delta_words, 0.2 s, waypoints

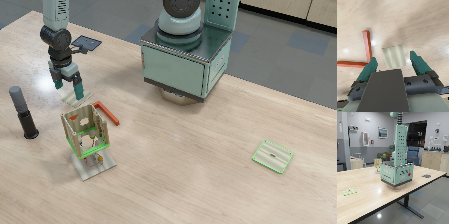R -344 835 962, 0 100 0, -83 0 56, 94. Camera 893, 1 70 72, 100 -1 0

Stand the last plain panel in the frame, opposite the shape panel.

R left 7 down 16 near 9
